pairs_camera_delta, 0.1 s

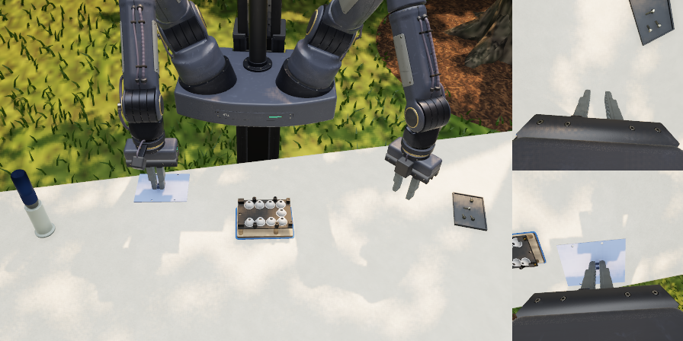R -230 30 1107, 0 72 69, -100 1 -1, 7. L 349 46 1114, 0 73 69, 68 50 -53, 26. Base. Camera 920, 0 -72 -69

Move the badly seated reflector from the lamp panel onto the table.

R: position x=+0 y=+0 z=+0 grip=-7 | L: position x=-55 y=+0 z=+5 rotation rx=+0.0 ry=+3.6 rz=+4.2 | base forward=+0 left=+0 turn_left=+0.0
